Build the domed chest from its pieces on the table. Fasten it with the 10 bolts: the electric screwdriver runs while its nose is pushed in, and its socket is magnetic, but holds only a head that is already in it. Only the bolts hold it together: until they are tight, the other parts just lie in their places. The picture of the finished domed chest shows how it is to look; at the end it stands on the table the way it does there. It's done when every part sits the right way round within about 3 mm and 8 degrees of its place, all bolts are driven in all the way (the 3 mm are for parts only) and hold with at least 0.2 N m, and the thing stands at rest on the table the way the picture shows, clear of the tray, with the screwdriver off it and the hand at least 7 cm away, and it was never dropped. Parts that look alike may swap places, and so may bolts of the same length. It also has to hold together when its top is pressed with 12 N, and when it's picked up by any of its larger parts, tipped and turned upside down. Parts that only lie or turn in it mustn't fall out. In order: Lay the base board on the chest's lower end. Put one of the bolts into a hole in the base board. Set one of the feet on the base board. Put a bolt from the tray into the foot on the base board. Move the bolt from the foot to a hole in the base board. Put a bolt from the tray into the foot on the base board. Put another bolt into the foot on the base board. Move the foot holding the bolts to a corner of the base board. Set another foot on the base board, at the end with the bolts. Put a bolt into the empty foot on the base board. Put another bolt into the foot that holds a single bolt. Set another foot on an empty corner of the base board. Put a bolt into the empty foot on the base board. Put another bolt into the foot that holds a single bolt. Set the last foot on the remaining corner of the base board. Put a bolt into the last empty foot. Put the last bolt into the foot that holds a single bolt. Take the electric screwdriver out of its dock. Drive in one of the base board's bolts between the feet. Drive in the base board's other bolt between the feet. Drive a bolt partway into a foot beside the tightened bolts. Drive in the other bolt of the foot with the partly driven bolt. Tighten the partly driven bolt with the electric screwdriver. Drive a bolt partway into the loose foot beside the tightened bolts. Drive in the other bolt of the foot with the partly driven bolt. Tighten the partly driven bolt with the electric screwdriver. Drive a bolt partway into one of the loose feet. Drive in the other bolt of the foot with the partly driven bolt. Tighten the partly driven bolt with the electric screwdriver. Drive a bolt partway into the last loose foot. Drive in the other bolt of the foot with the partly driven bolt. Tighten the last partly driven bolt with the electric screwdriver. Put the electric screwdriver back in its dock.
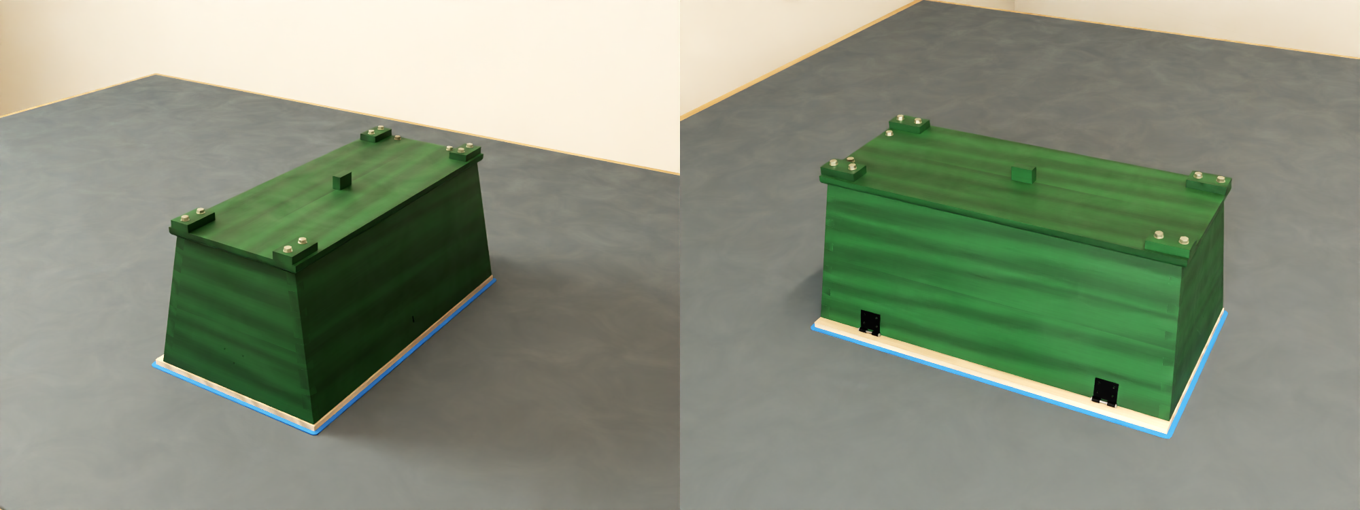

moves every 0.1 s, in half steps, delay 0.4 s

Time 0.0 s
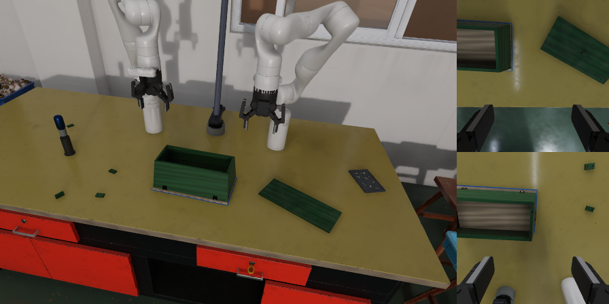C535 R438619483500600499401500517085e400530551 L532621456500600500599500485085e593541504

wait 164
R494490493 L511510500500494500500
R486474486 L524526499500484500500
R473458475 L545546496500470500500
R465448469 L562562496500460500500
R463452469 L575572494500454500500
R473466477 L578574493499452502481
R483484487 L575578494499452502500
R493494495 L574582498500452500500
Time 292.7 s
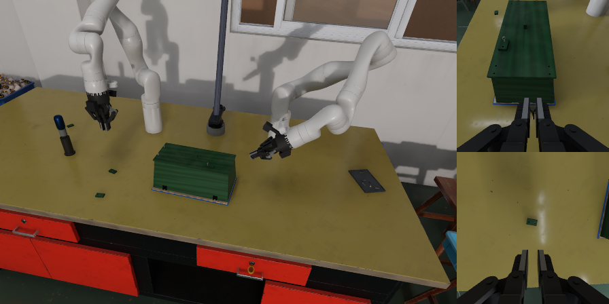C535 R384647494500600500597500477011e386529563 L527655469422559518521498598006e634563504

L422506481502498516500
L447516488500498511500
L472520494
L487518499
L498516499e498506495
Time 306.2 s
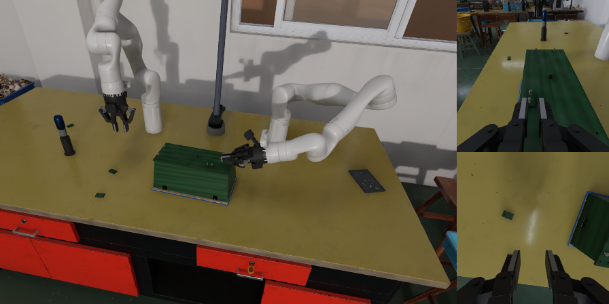C535 R404645489500600500600500504030e388529557 L505652461409535520522500598011e637588485

R612502470500456500500 L607486507483506427500
R612504470500456500500 L607490507483504427500
R610510469498456499500 L604494503482500429500
R608512470498456499500 L600498502483496433500
R605516472500458500500 L577498500485498449500
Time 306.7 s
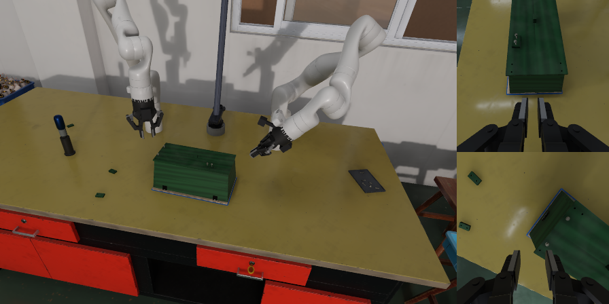C535 R432644480500600501591500542030e391535540 L532647463439578516524499597011e617547509

R608516470500458500500e559550430 L555498497490498464500
R608518469498456499500 L529500496495498481500
R607520466498456499500
R605520467498458499500
R593520469498464499500 L497500501
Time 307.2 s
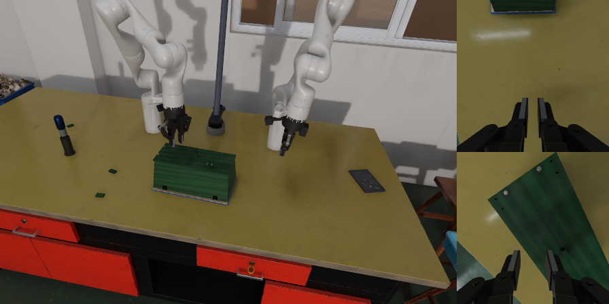C535 R463647472500600501564499576030e407548518 L558647464493600502523500597011e591530527

R564522479498476499500
R532524489500486500500
R510516495
hold
R500500500
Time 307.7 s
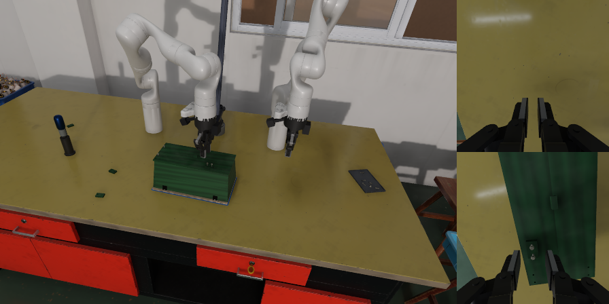C535 R487651464500600501535500594030e423560507 L561647463498600500522500598011e589530528

hold
R498500499
hold
hold
hold
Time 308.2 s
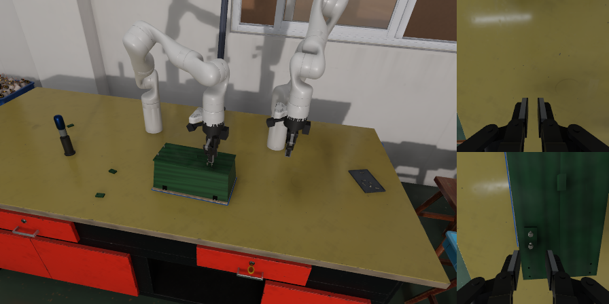C535 R492655463500600501529499596030e427563505 L561647463499600500522500598011e589530528

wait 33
R501506498
R501518498500498500500
R501530498
R501534498500498500500e498514489
R501528498498498499500
R500522500
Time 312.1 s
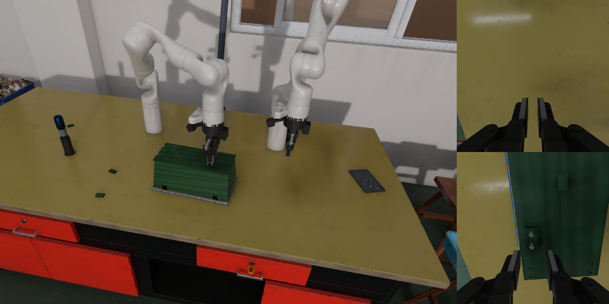C535 R492655462500600500529500596030e427563505 L561647463498600500522500598011e589530528

R500514500
R498508499
R500504500
hold
hold
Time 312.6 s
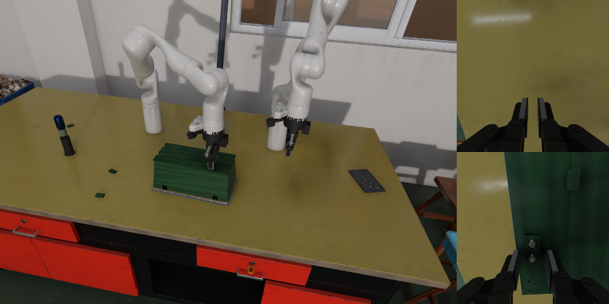C535 R492663462500600500528500596030e427566502 L561647463498600500522500598011e589530528

R500500500500500500470
hold
hold
hold
hold
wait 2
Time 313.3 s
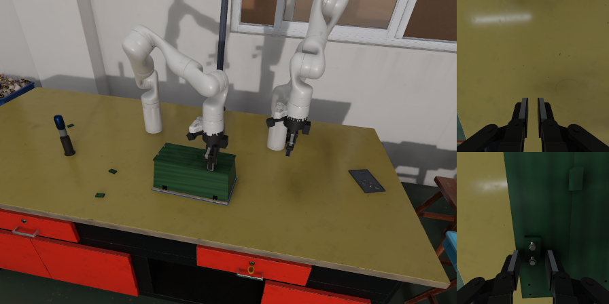C535 R492664462500600500528500596024e426566502 L561647463498600500522500598011e589530528

hold
hold
hold
hold
hold
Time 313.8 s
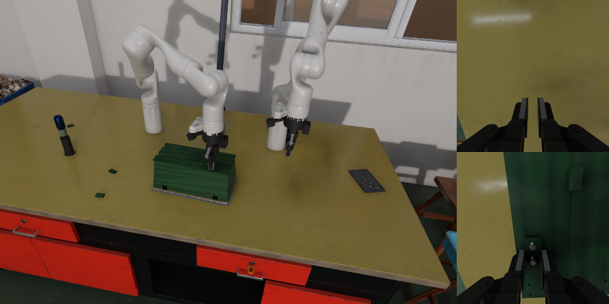C535 R492663462500600500528500596017e426566502 L561647463498600500522500598011e589530528

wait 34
R500490500
R498476499
R496464500
R492462503
R482466514
R468468526502498501500
R448476540e445462526
R431480551500498500500
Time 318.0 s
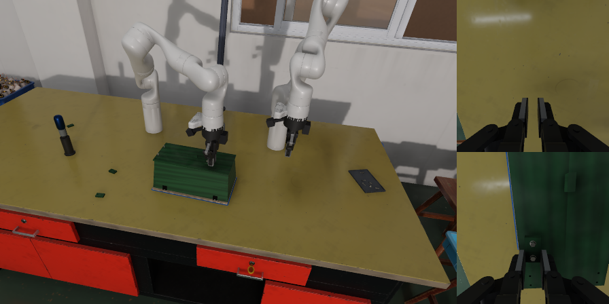C535 R491658462500600500528500596017e426563504 L561647463498600500522500598011e589530528

R420486557500498500500
R418492563500496500500
R417498565502496501500
R418502563e430460555
R416508562503498499500
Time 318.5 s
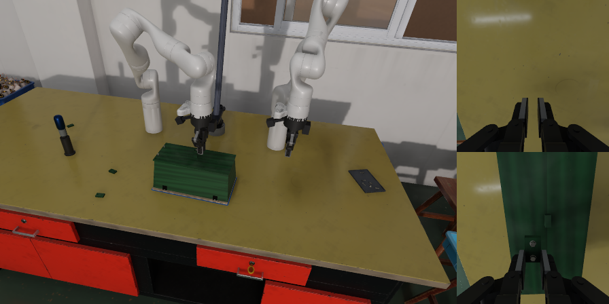C535 R479652471500600499526501596017e416555510 L561647463498600500522500598011e590530528

R416514562502496501500
R425518557
R438520549502498501500
R458524531
R480526514
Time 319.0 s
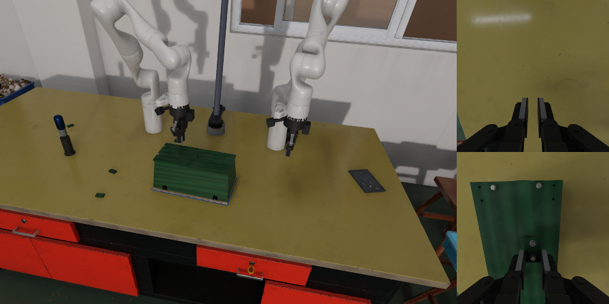C535 R457652488500600500524501597017e397543525 L561647463498600500522500598011e590530528

R494520504
hold
hold
hold
hold
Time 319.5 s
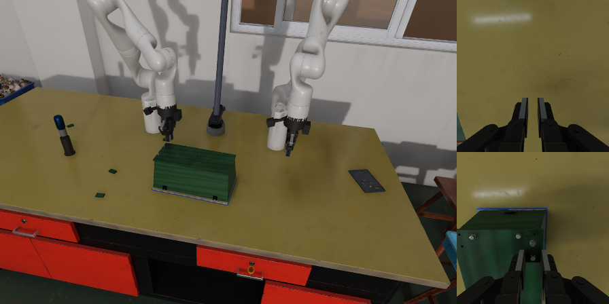C535 R446658496499600500522500597017e389538534 L561647463498600500522500598011e590530528

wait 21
R500504500499500497500
R502508501497500497500
R502510501
R502508501
R500506500
R500506500
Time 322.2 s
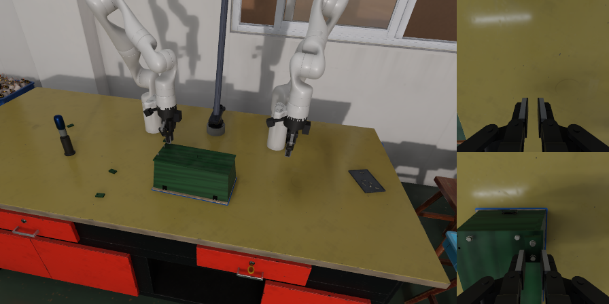C535 R446659497500600500522500597017e390539534 L561647463498600500522500598011e589530528

R500506500
R500508500
R500506500
R500506500
R500506500
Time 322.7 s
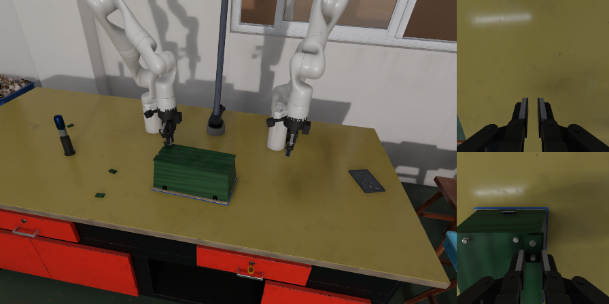C535 R446661497501600499522501597017e390539534 L561647463498600500522500598011e589530528

R500506500
hold
hold
R500500500
hold
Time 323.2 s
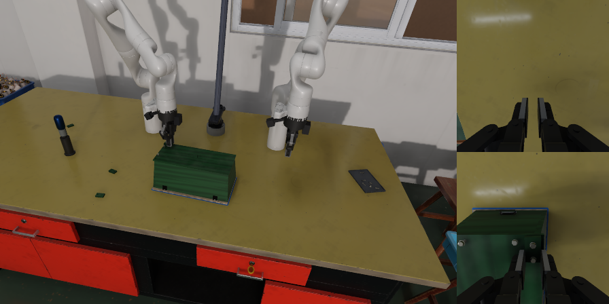C535 R446663497501600499522501597017e390539532 L561647463498600500522500598011e589530528

hold
hold
hold
hold
hold
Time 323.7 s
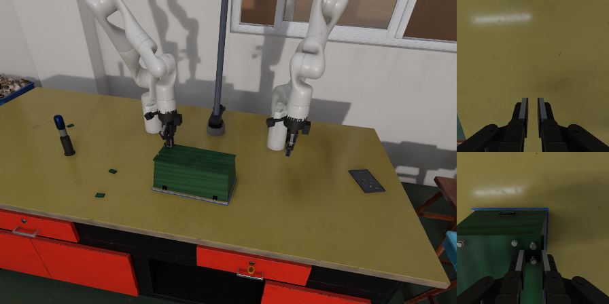C535 R446663497501600499522501597017e390539532 L561647463498600500522500598011e589530528

hold
hold
hold
hold
hold
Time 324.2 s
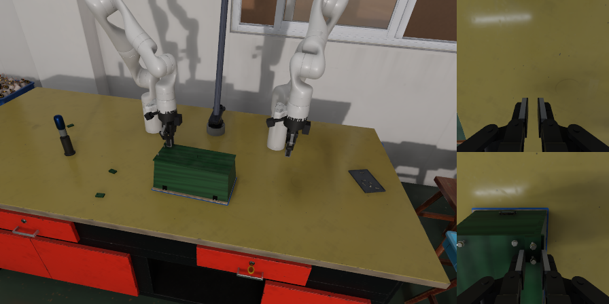C535 R446663497501600499522501597017e390539532 L561647463498600500522500598011e589530528

hold
hold
hold
hold
hold
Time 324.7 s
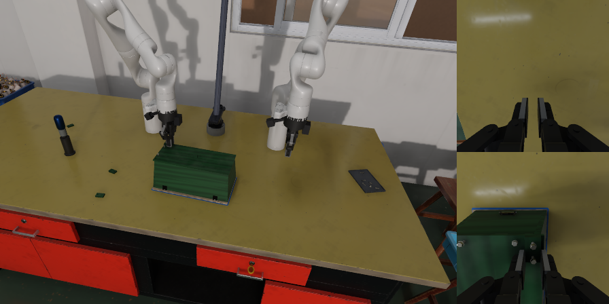C535 R446663497501600499522501597017e390539532 L561647463498600500522500598011e589530528

hold
hold
hold
hold
hold
R501498503
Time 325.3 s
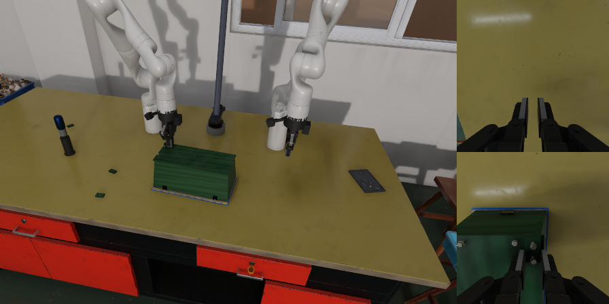C535 R446663497501600499522501597017e390539532 L561647463498600500522500598011e589530528

hold
R501500503
hold
hold
hold
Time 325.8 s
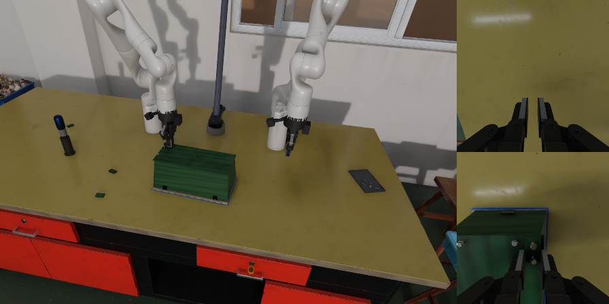C535 R447663497501600499522501597017e390539532 L561647463498600500522500598011e589530528

hold
hold
hold
hold
hold
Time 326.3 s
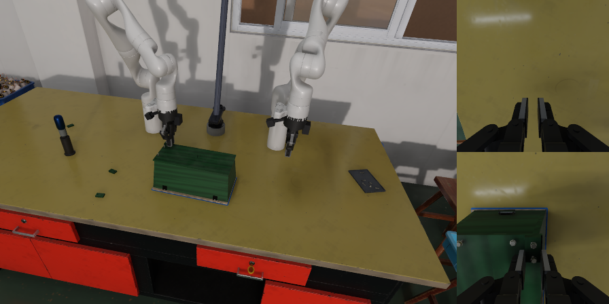C535 R447663497501600499522501597017e390539533 L561647463498600500522500598011e589530528

hold
hold
hold
hold
hold
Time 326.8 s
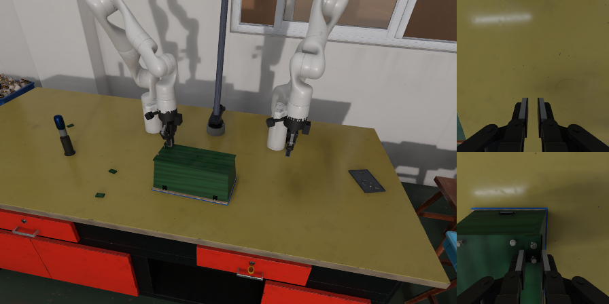C535 R447663497501600499522501597017e390539532 L561647463498600500522500598011e589530528

hold
hold
hold
hold
hold
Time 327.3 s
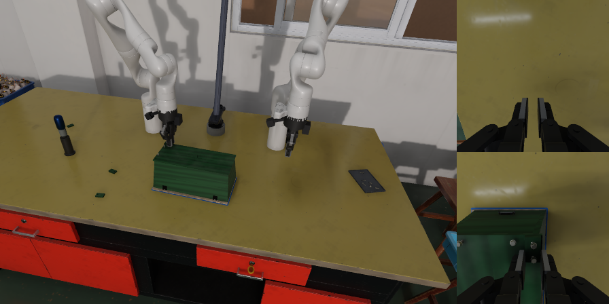C535 R447663497501600499522501597017e390539532 L561647463498600500522500598011e589530528

hold
hold
hold
hold
hold
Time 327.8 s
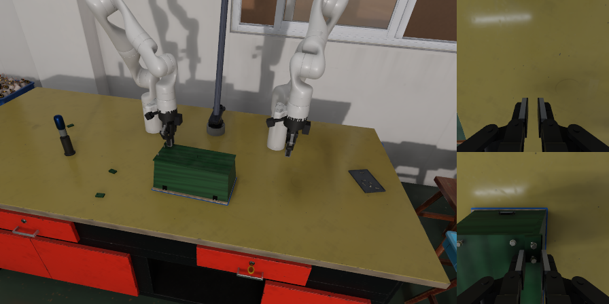C535 R447663497501600499522501597017e390539533 L561647463498600500522500598011e589530528

R502498501
hold
hold
hold
R500502500
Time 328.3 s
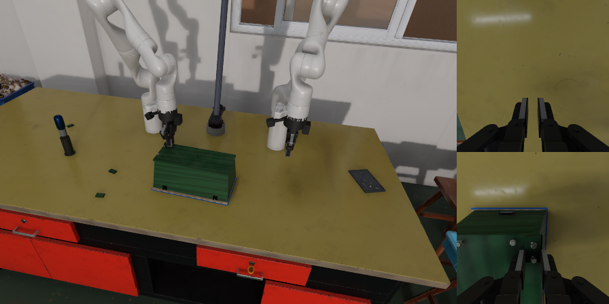C535 R447663497501600499522501597017e390539533 L561647463498600500522500598011e589530528

hold
hold
hold
hold
hold
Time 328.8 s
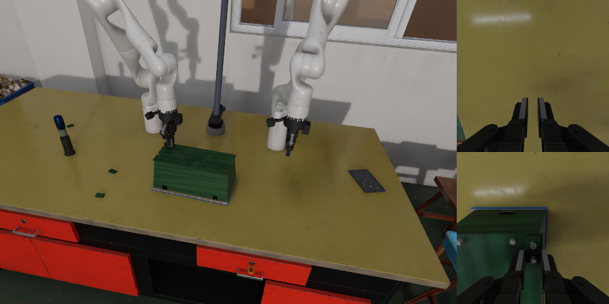C535 R447663497501600499522501597017e390539533 L561647463498600500522500598011e589530528

hold
hold
hold
hold
hold
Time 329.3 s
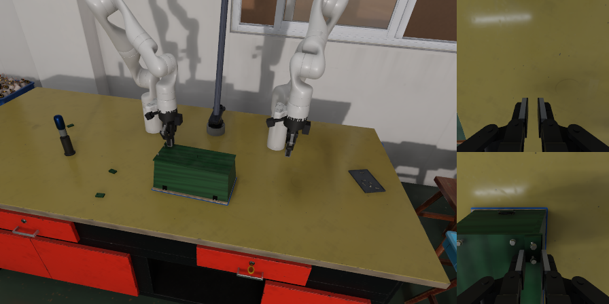C535 R447663497501600499522501597017e390539532 L561647463498600500522500598011e589530528

hold
hold
hold
hold
hold
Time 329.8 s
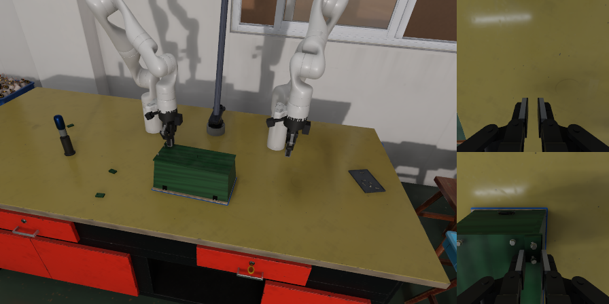C535 R447663497501600499522501597017e390539532 L561647463498600500522500598011e589530528

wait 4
R502498501
hold
hold
hold
R502500501
hold
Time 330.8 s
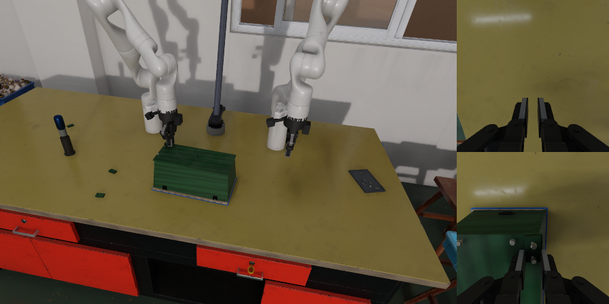C535 R447663497501600499522501597017e390539533 L561647463498600500522500598011e589530528

hold
hold
hold
hold
hold
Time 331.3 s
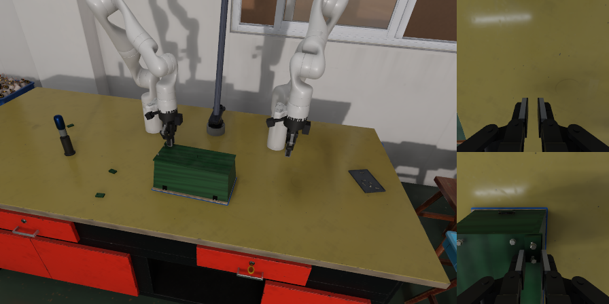C535 R447663497501600499522501597017e390539533 L561647463498600500522500598011e589530528

hold
hold
hold
hold
hold
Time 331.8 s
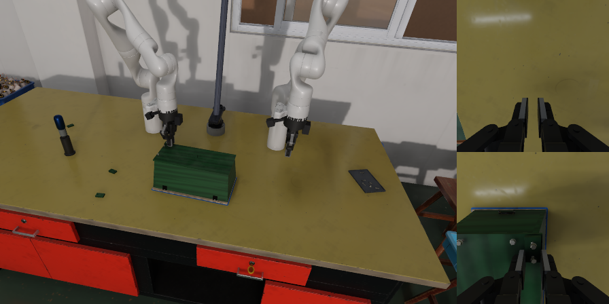C535 R447663497501600499522501597017e390539533 L561647463498600500522500598011e589530528

hold
hold
hold
hold
hold
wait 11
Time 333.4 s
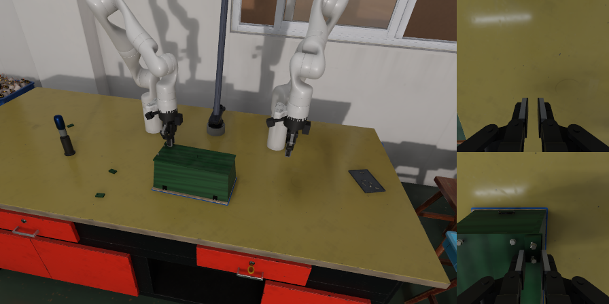C535 R447663497501600499522501597017e390539533 L561647463498600500522500598011e589530528

hold
hold
hold
hold
hold
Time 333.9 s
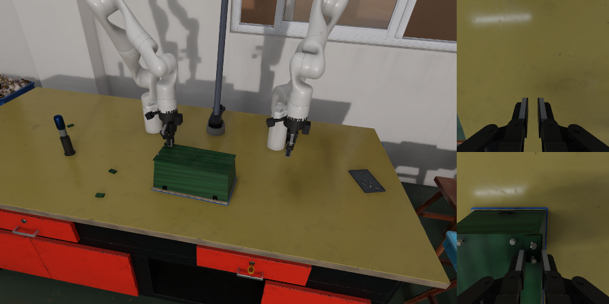C535 R447663497501600499522501597017e390539533 L561647463498600500522500598011e589530528

hold
hold
hold
hold
hold
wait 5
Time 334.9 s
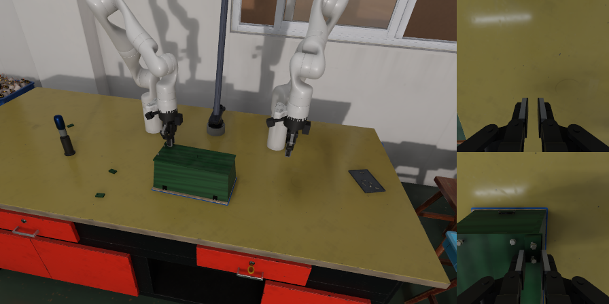C535 R447663497501600499522501597017e390539533 L561647463498600500522500598011e589530528

hold
hold
hold
hold
hold
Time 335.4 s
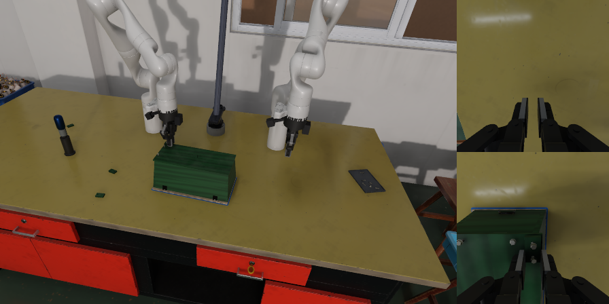C535 R447663497501600499522501597017e390539533 L561647463498600500522500598011e589530528

hold
hold
hold
hold
hold
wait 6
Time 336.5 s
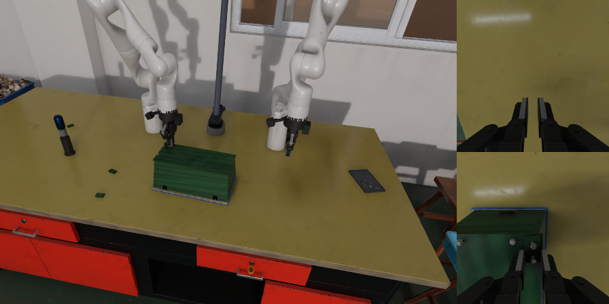C535 R447663497501600499522501597017e390539533 L561647463498600500522500598011e589530528

hold
hold
hold
hold
hold
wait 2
